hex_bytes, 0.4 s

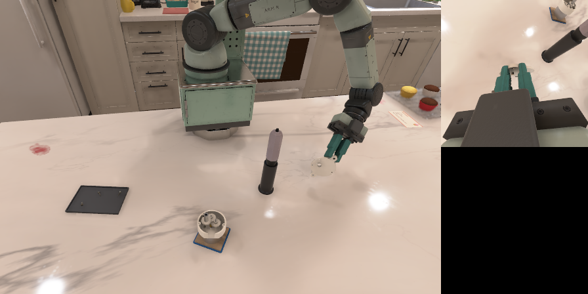R 344 488 560, -50 59 -63, -86 -44 26, 16. Camera 596, 1 63 77, 100 -2 0

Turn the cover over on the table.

7F87C379089F8D5B8FF00
